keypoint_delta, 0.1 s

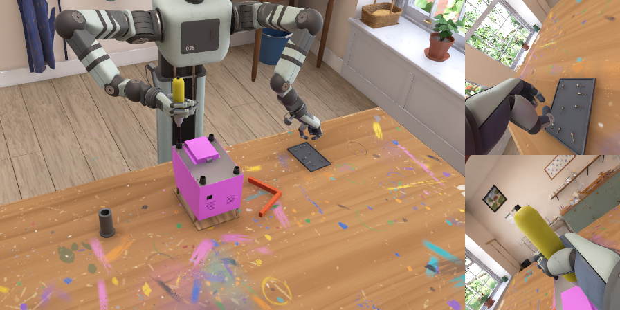R -55 850 1279, 100 -4 8, 8 -1 -100, 0, tips 11 44 99, 18 41 105, 3 37 103, -9 36 99. L 363 1148 1528, 5 100 -3, -100 5 5, 4, tips 14 -27 90, 15 -51 92, 6 -37 62, -9 -34 55. Base. Camera 1218, 4 63 78, 100 -7 0

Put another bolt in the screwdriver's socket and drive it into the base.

R500499500499501505500501496t506520488i498481490m502495497r500499500 L505525502507500505498500505t500500500i500500500m500500500r500500500 B500500500
